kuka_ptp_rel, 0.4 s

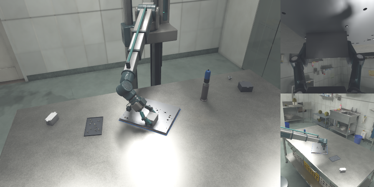R joints 26 73 162 151 48 -68 89, 820 -205 41, 47 54 -70, -75 66 1, 65. Torso joints 690. Base. Camera 1682 -464 831, -80 19 -57, 25 97 -4

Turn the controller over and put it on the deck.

PTP_REL {A1 -0.01, A2 -0.08, A3 0.1, A4 0.1, A5 0.16, A6 0.04, A7 -0.04}
GRIP(77.4)
